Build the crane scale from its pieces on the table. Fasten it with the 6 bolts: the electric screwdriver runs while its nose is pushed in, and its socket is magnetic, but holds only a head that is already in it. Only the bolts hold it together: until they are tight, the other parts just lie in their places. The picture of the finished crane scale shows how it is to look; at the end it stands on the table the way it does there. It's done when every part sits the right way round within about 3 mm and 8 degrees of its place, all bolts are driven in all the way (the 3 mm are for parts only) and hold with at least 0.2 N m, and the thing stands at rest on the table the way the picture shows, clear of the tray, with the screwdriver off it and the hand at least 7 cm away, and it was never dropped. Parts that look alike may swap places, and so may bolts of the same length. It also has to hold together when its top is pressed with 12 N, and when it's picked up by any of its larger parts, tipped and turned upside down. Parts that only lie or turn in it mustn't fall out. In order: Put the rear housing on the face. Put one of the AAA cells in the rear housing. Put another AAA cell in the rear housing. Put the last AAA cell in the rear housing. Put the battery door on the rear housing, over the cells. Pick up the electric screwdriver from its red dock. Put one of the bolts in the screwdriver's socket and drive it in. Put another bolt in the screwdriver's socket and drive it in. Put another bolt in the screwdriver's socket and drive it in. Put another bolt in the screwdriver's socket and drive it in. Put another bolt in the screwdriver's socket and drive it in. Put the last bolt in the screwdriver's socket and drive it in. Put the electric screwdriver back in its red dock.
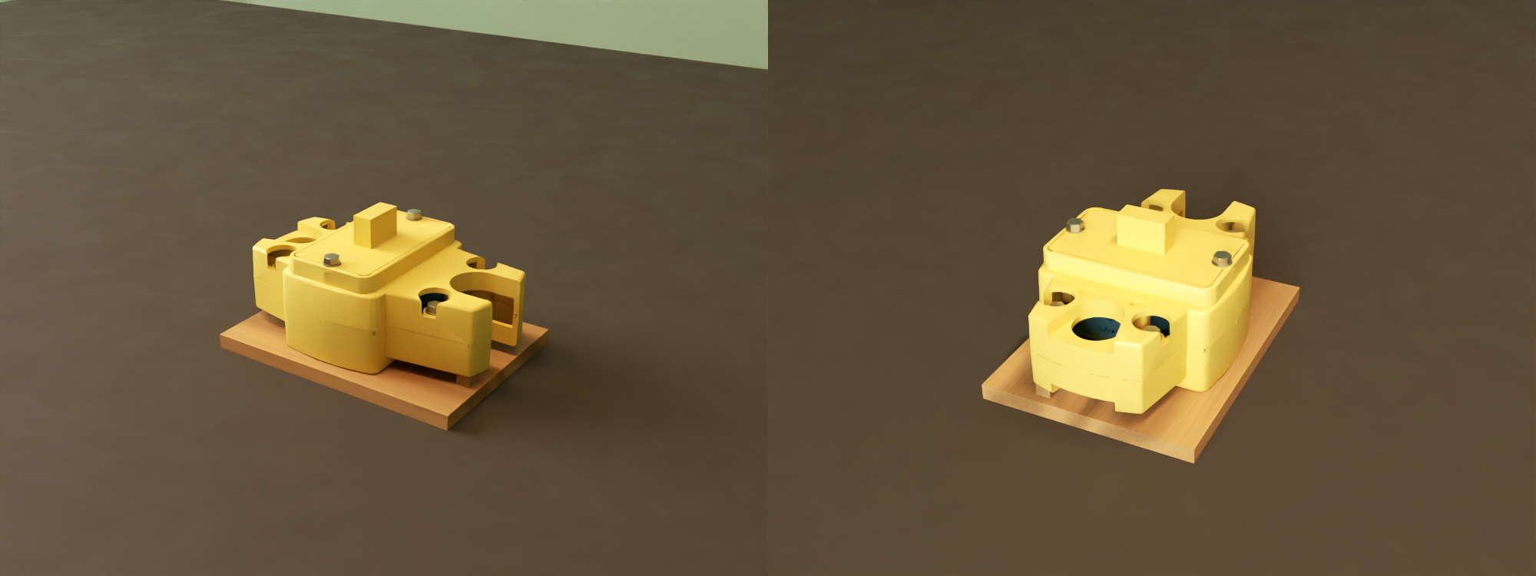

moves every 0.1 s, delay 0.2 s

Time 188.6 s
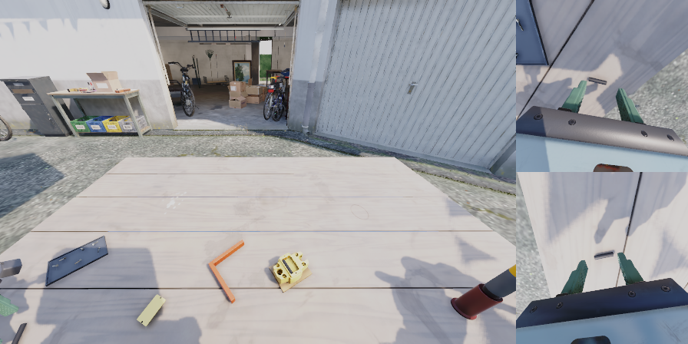C535 R682629298500600500468500595055e645555233 L357627282500600500549500413055e354547209

L499501500
hold
hold
hold
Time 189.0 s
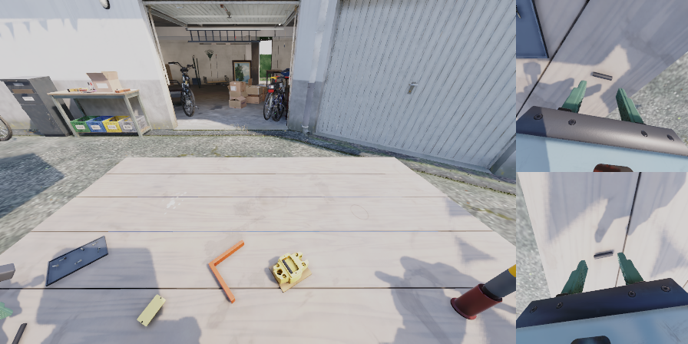C535 R682629298500600500468500595055e645554232 L355629281500600500549500413055e354547209

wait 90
L501503500
L501509501500501500500
L502516502500502500500
L502521502500502500500
L502520502500502500500
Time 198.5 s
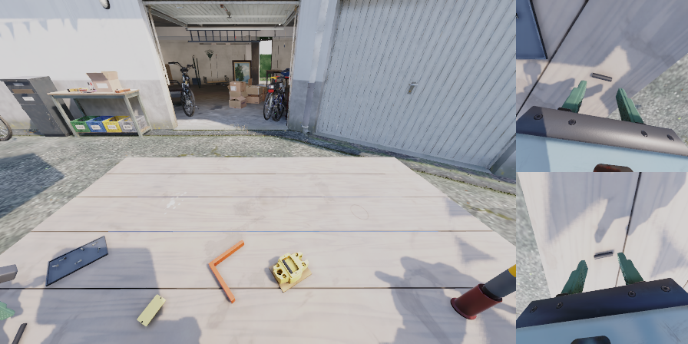C535 R682629298500600500468500595055e645554232 L355632281500600500548500412055e354548211

L501514501
L500508500500500500500
hold
hold
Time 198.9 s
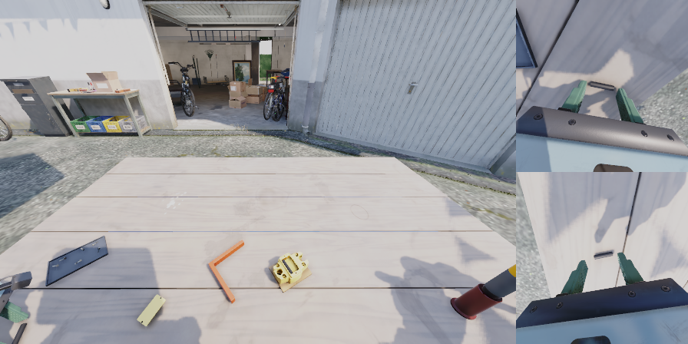C535 R682629298500600500468500595055e646554232 L356639282500600500546500411055e354549214

L500499500500500500497
hold
L500500500
L500500500500500500497
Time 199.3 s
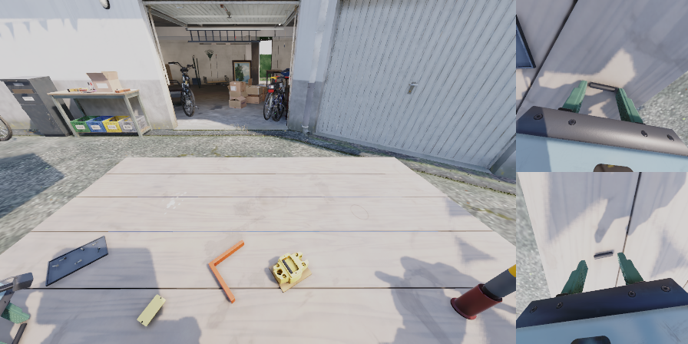C535 R682629298500600500468500595055e645554232 L356639282500600500547500411052e354549214

hold
L500500500500500500497
hold
L500500500500500500497
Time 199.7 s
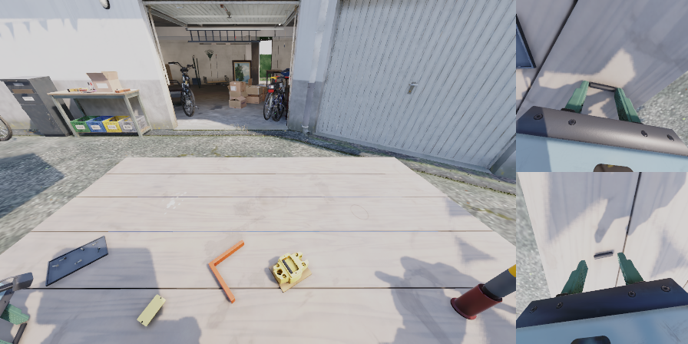C535 R682629298500600500468500595055e645554232 L356639282500600500546500411046e354549214

hold
L500500500500500500497
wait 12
L500498500
L500493500
L504486501500502500500
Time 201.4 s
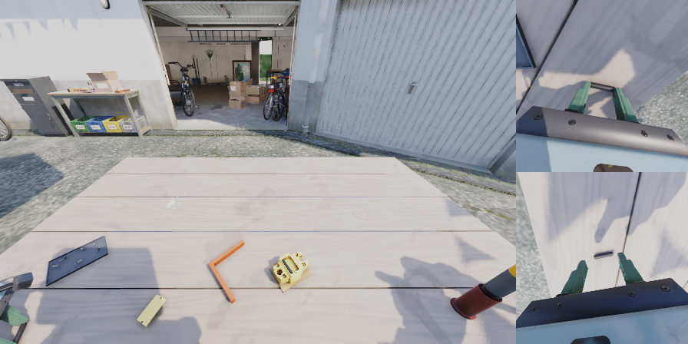C535 R682629298500600500468500595055e645554232 L356639282500600500546500411043e354549214

L513480503500506500500
L524477505500512500500
L536479508500519500500
L544482510500523500500
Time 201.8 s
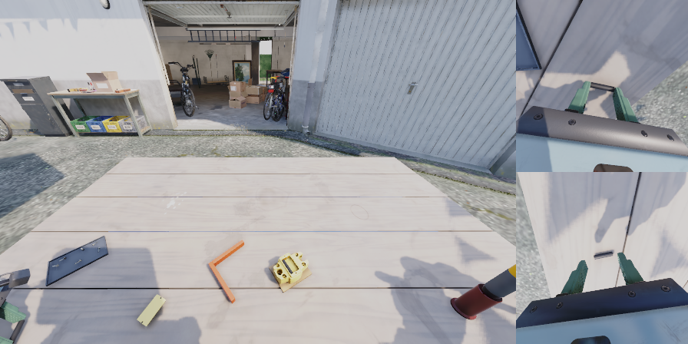C535 R682629298500600500468500595055e646554232 L360632283500600500541500409043e354548212

L548486510499525500500
L550489511499527500500
L550491511500527500500
L550492511500527500500e503506531
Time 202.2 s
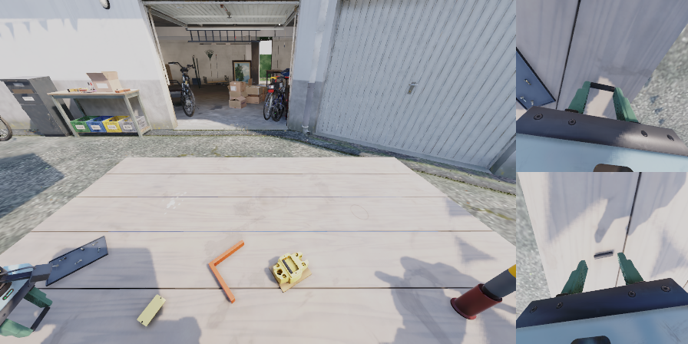C535 R682629298500600500468500595055e645554232 L379625287499600499506499400043e354550219

L550493511500527500500
L551495512500527499500
L551496511499527499500e510509542
L551495511500526500500
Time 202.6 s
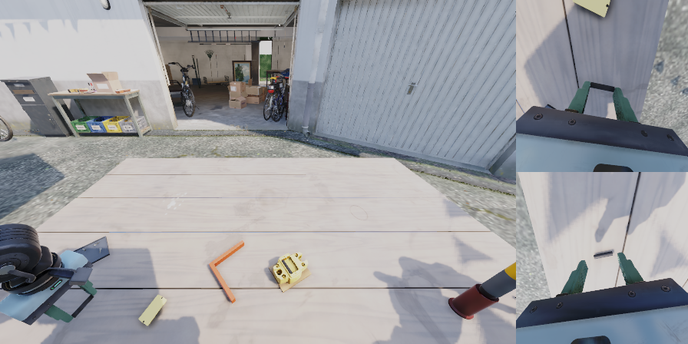C535 R681631298500600500468500595055e645555233 L401623293499600500465500406043e356555235

L551495512500527500500
L551497512500527499500
L552497512500527499500e526505547
L551498511500526500500
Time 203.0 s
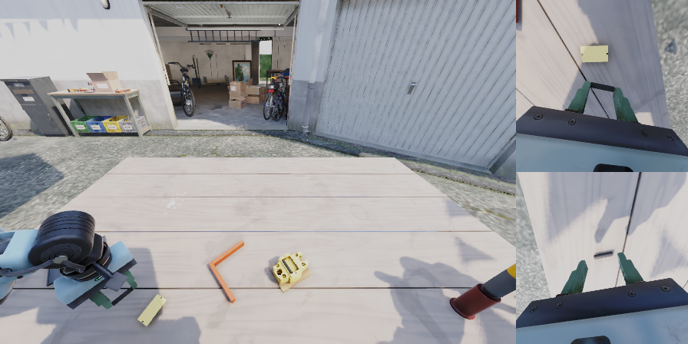C535 R682629298500600500468500595055e645555233 L424620298499600499430499428043e364558255

L551499511500527500500
L552499511500527500500
L552499512501527500500
L552500512501527499500
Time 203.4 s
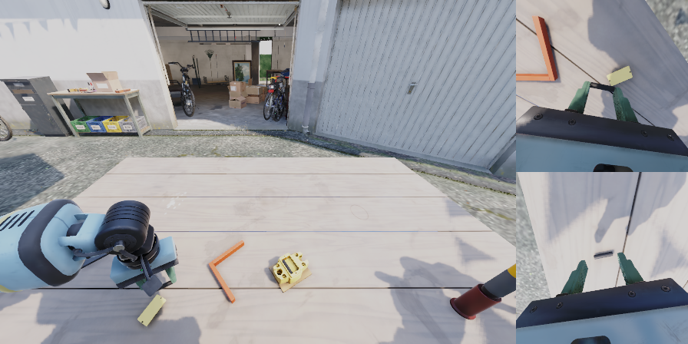C535 R682629298500600500468500595055e645554233 L446619303499600500407499462043e379560274

L551500511500527499500e544499532
L551500511500527500500
L551499511500527500500
L550500511500527499500
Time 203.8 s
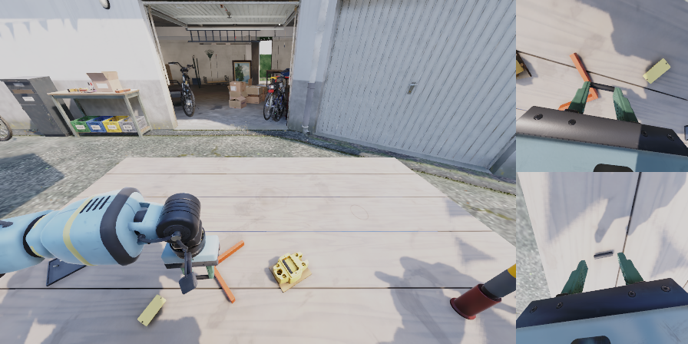C535 R682629298500600500468500595055e646554233 L469619308499600500400499503043e398560289

L551501511501527499500
L551502511501527500500
L550503511500527500500
L551504512500527499500
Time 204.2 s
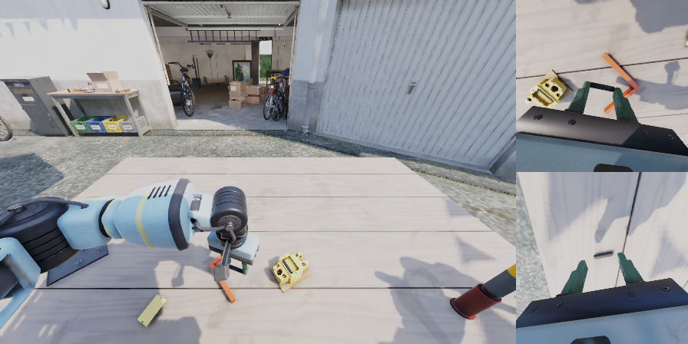C535 R682629298500600500468500595055e646554233 L492619313500600500410500543043e420561297

L550505512501526499500
L546506510501525500500
L538506509501521500500
L529507507501515499500
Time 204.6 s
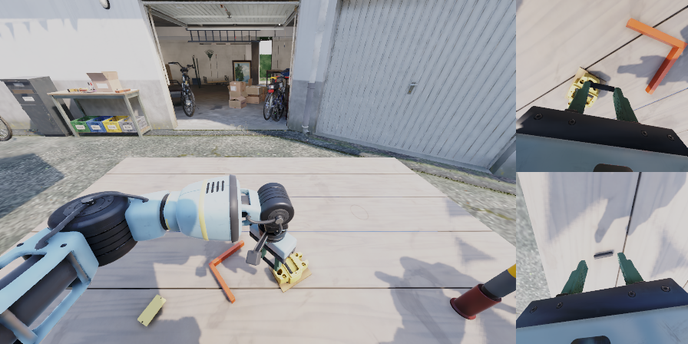C535 R682629298500600500468500595055e645554232 L514621318500600500434500575043e442561299

L518507504501509499500
L509506502500505500500
hold
L500501501
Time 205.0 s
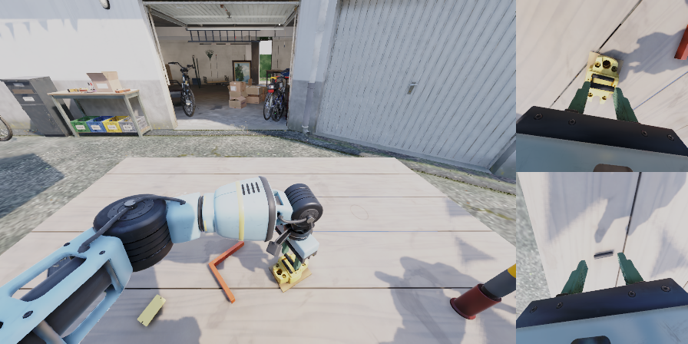C535 R682629298500600500468500595055e645554233 L525624320500600500451500587043e452562297

hold
hold
hold
hold
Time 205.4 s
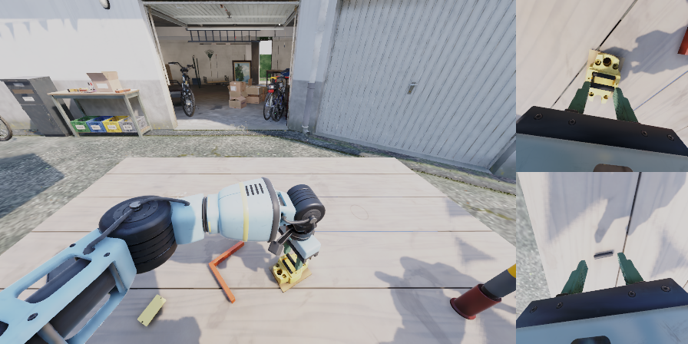C535 R682629298500600500468500595055e645554233 L525625321500600500452500588043e452562297

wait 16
L500502500
L500506500
L499509499
L499510499
L499509500
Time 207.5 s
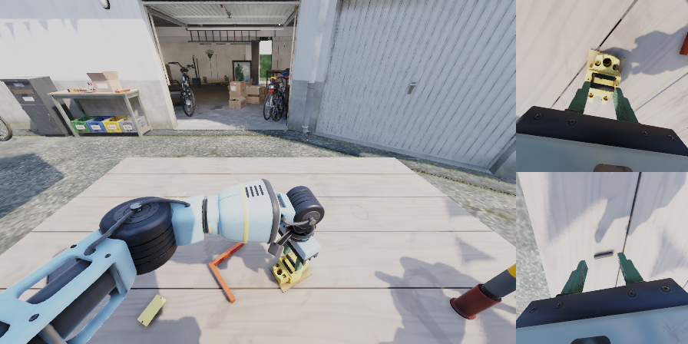C535 R682629298500600500468500595055e645554233 L525627321500600500452500588043e452564297

L500508500
L500505500
hold
hold
